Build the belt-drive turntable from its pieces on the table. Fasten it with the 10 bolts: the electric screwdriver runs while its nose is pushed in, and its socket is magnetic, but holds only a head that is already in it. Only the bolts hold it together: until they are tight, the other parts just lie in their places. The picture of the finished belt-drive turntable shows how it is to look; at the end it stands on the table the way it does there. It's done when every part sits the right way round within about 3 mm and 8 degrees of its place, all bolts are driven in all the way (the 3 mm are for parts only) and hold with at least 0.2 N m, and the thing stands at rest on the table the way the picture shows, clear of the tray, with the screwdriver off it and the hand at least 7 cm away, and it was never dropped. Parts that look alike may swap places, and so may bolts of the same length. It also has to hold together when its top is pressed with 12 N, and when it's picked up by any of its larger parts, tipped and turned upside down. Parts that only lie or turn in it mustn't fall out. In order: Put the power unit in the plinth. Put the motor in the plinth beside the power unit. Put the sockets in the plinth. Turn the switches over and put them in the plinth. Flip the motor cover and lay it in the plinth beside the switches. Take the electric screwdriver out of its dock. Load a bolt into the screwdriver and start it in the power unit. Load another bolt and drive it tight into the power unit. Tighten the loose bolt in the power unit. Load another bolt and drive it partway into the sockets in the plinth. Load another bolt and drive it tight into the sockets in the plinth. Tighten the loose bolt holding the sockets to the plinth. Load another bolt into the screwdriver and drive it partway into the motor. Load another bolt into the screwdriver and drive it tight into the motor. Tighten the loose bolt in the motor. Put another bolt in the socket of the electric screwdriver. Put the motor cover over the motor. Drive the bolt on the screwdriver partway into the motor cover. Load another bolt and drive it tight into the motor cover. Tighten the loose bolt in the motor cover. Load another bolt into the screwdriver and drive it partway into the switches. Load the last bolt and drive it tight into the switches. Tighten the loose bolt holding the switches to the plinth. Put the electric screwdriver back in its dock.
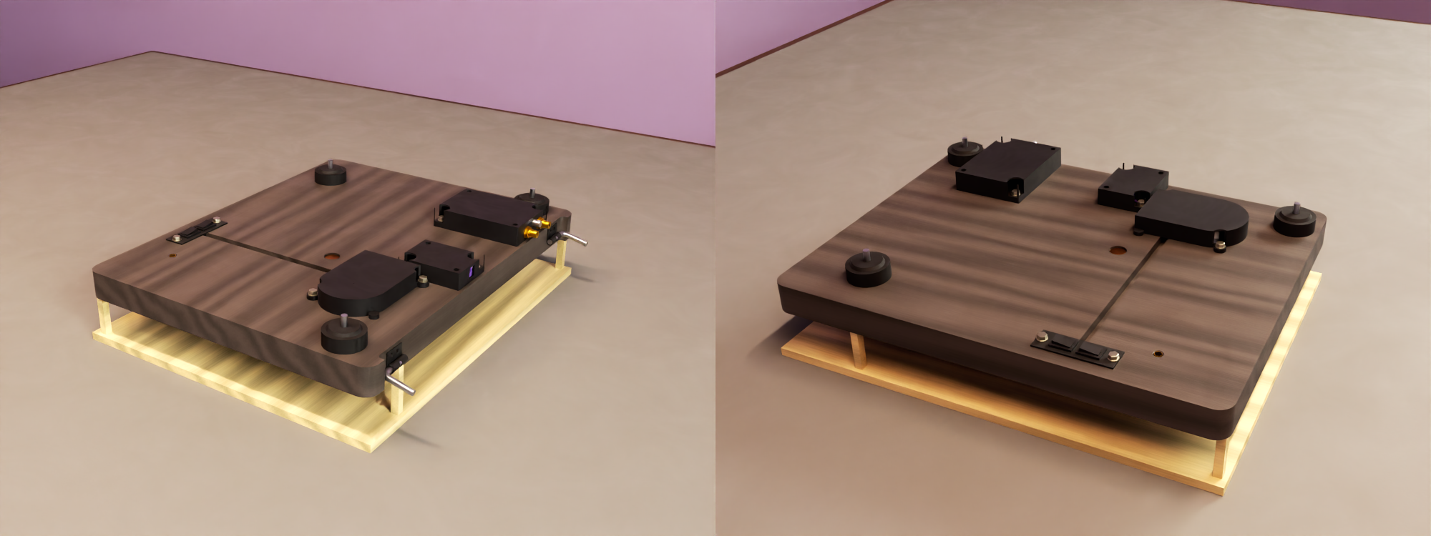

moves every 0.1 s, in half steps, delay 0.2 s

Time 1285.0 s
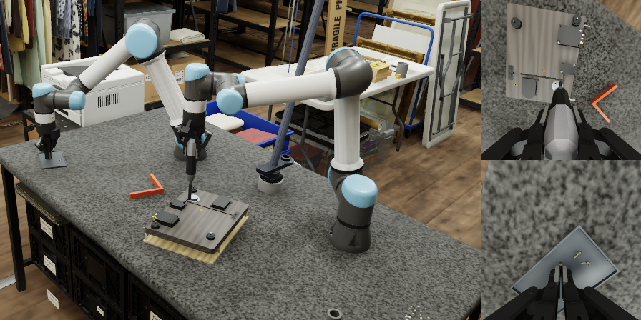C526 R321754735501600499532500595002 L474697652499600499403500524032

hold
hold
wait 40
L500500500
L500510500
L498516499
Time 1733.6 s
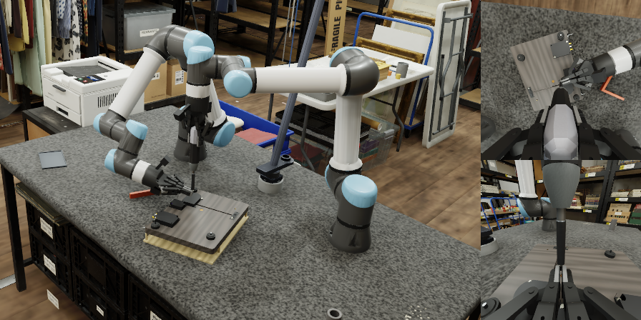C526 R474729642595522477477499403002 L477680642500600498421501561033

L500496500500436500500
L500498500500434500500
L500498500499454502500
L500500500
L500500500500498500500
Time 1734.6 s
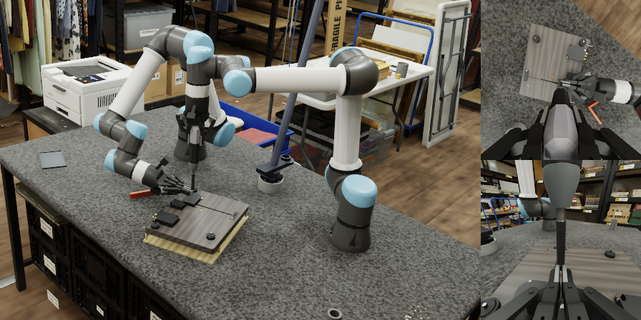C526 R474729642595522477477499403002 L477680642501600498401501513033

L494500500
L495500503
L499500504
L503500503
L504502501
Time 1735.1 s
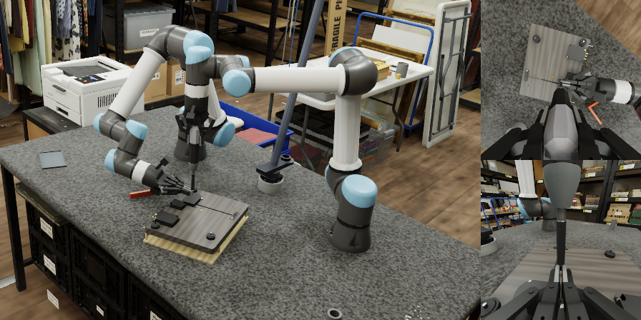C526 R474729642595522477477499403002 L476680642501600498401502513033

L504502498
hold
R500498500 L498500496
L496500499
hold
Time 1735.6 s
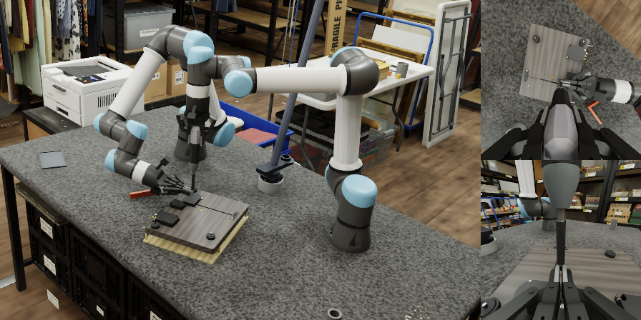C526 R474729642595522477477499403002 L477680642500600498401500513033

L500500503
L503498503
hold
L501500498
hold
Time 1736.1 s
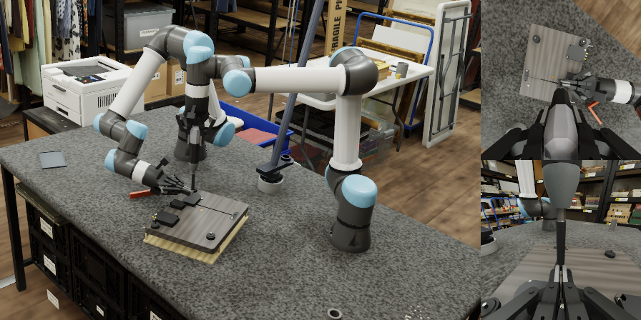C526 R474729642595522477477499403002 L477680642501600498401501513033

L500500497
L498500499
hold
L499500502
L502500501
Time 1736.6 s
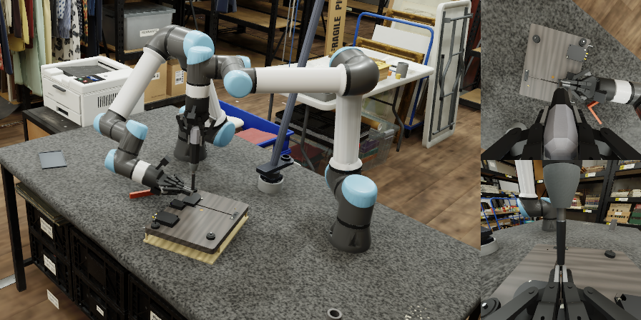C526 R474729642595522477477499403002 L477680642500600498401501513033

hold
L502500501500502500500
L500500500500516500500
L500500500500534500500
L500500500500546500500
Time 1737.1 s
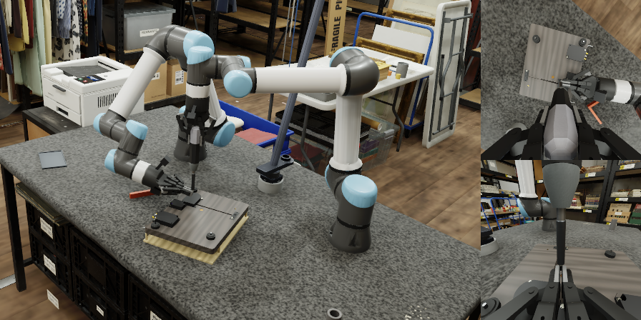C526 R474729642595522477477499403002 L477680642500600498401501514033

L499502502500552500500
L499502502500548500500
L498502499500538500500
L498502499502514501500
L500502500502488501500
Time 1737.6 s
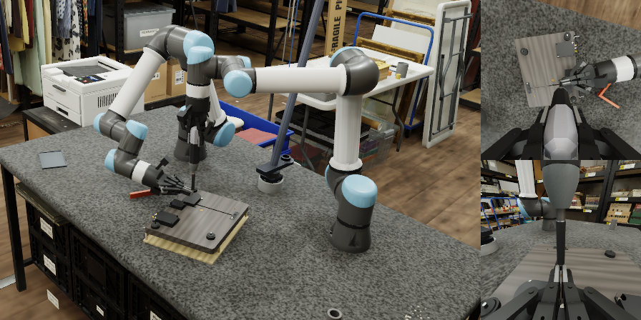C526 R474730642595522477477499403002 L477681642500600498413501549033

L500502500499484502500
hold
hold
hold
hold
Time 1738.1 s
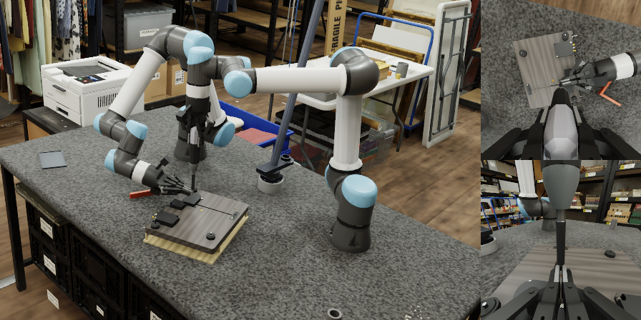C526 R474730642595522477477499403001 L477681642500600498415501553033

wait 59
L500498500
L500496500
L500496500
L500496500500496500500
L500496500500484500500
L500496500500470500500
